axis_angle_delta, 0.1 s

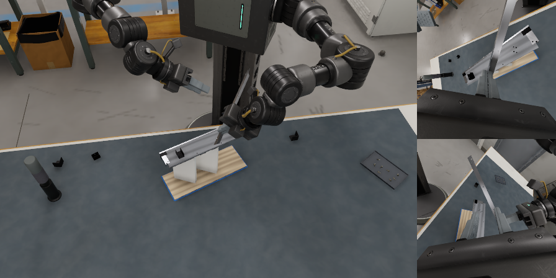R 506 81 372, -37 70 -61, 34 72 61, 36. L 562 175 288, -15 -60 -79, -11 80 -59, 0. Base. Camera 1206 389 1099, -57 -23 -78, -38 92 1

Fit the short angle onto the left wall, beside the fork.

right position: 0.0 -0.1 0.0; rotation: 0.79 0.62 0.00 0.1
left position: 1.7 -3.4 1.8; rotation: -0.37 0.90 0.22 13.8; gripper: 0.3
base: 0.0 0.0 0.0
